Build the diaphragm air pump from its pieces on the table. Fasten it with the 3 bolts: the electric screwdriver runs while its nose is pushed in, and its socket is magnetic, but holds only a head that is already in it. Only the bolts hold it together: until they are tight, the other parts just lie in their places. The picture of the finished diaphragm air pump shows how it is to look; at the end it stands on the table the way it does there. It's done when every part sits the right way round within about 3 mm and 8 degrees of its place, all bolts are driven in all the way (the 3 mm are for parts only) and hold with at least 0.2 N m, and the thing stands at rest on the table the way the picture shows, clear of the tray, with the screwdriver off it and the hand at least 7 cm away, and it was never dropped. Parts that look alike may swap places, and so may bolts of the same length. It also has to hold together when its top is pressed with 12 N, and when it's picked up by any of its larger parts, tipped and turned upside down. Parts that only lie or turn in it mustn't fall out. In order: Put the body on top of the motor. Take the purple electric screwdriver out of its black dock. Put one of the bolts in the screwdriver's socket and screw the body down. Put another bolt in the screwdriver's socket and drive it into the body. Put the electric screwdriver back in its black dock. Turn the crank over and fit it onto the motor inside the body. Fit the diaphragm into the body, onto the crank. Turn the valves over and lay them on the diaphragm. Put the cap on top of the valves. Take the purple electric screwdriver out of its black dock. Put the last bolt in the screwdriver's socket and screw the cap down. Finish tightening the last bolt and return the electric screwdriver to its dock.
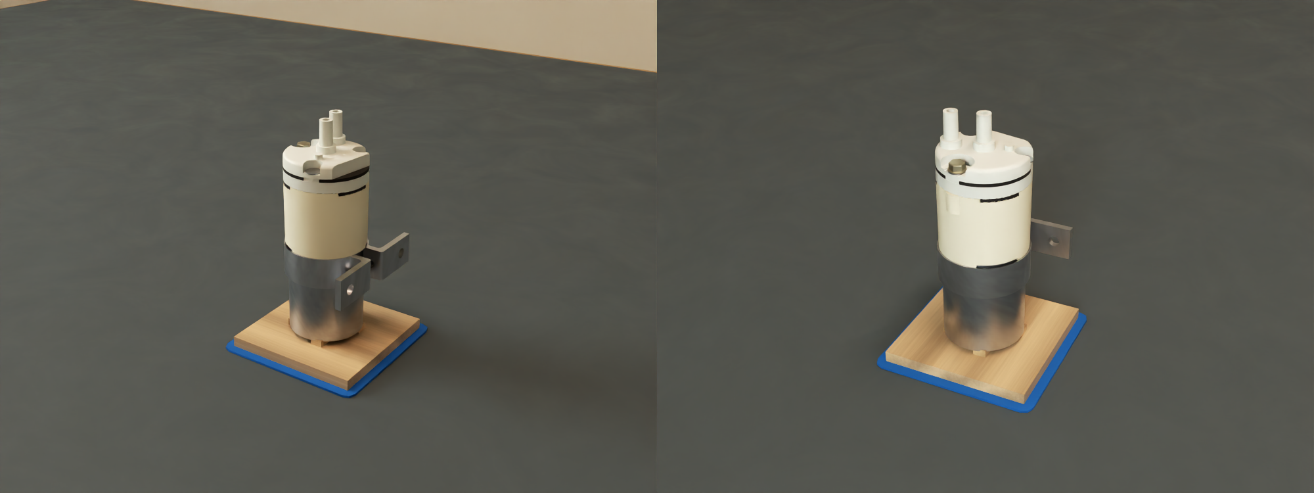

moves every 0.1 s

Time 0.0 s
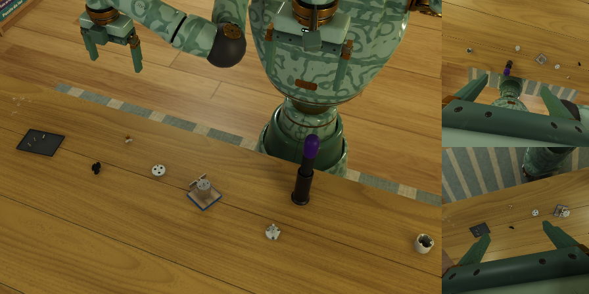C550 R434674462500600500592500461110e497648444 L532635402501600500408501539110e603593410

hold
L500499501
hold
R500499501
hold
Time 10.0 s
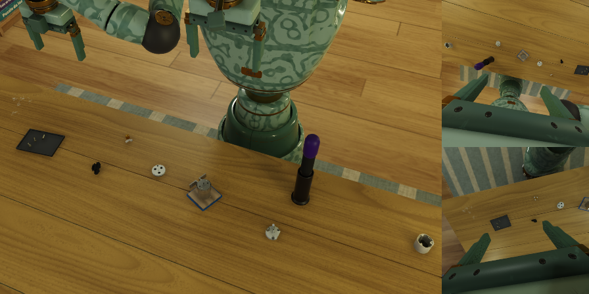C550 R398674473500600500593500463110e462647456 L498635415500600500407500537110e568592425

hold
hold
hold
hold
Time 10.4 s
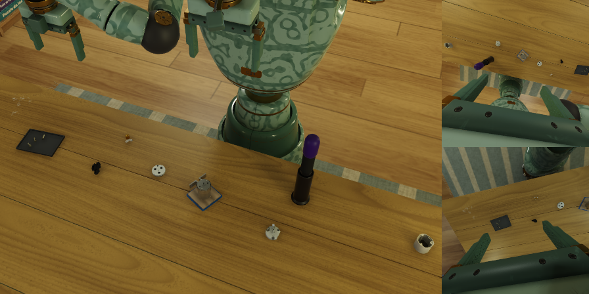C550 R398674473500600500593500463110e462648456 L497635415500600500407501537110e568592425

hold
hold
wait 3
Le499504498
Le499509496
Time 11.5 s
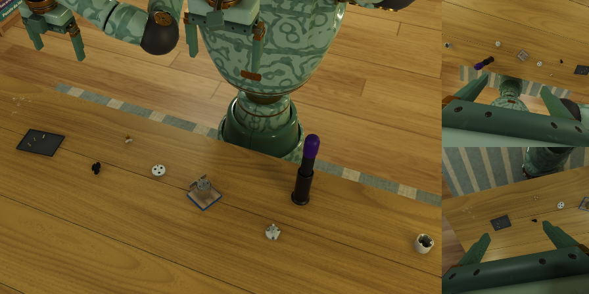C550 R398674473500600500593500463110e462647455 L497635415500600500407500537110e567600421

L500500500
hold
hold
hold
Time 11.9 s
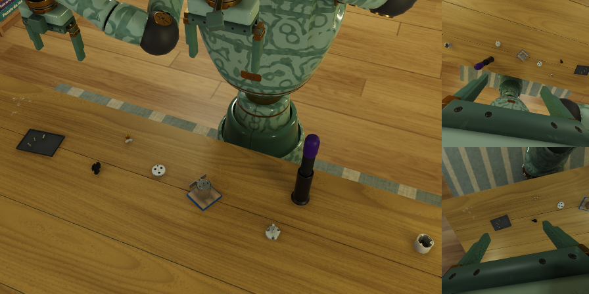C550 R398674473500600500593500463110e462647455 L497635415500600500407500537110e566602420

hold
hold
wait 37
R500505500 L500505500e502499501
R500514500e499515497 L500515499
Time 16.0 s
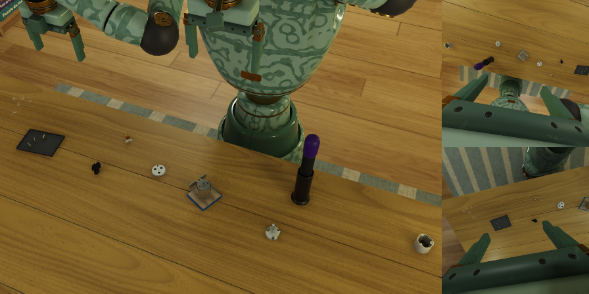C550 R398675473500600500593500463110e462648455 L497636415501600500407501537110e566602420

R500522500e498523494 L500522498
R500526499501500500500e497526491 L499526498
R500525499e497524491 L499528498501500500500
R500520501500500500500e497520491 L499527497
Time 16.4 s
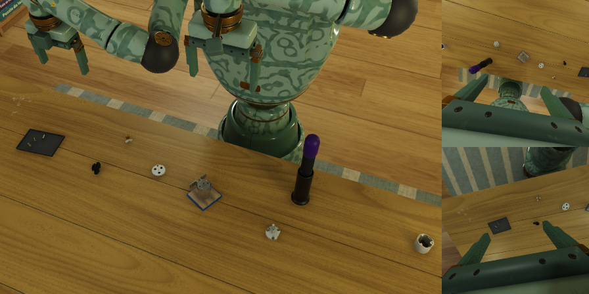C550 R398686473500600501593500463110e461659452 L497647414501600500407500537110e567612417

R501513502499500500500 L499520496501500500500
L499509498
hold
hold
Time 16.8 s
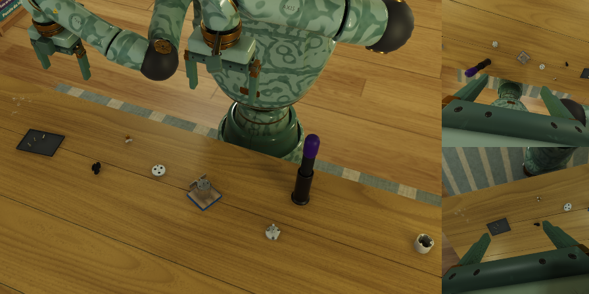C550 R398689473500600500593500463110e461662451 L496653413501600501407500537110e566616415

hold
hold
hold
hold
